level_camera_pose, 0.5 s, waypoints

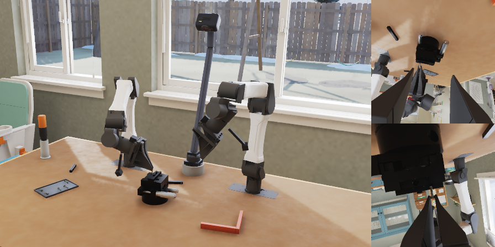R -127 607 1447, 92 34 -20, 20 2 98, 8. L 83 503 1343, -58 79 18, -30 0 -95, 64. Camera 728, 1 28 96, 100 -2 0
R468652612592534480520502598008 L521626586442579518470500405064

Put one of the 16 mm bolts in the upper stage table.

R468654612592534480521502598003 L521626586442580518469499405064
